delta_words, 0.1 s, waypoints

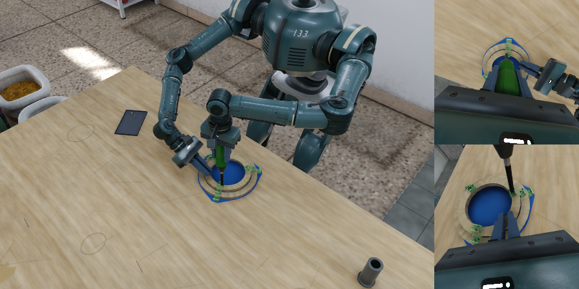R -65 959 808, 67 64 -38, -49 0 -87, 7. L -14 821 754, 0 100 -1, -87 0 49, 33. Base. Camera 1759, -2 72 70, 100 3 0

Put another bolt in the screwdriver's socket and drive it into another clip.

R down 3 tipaway 0 open 1 L down 1 near 5 tipaway 1 close 33 B500500500
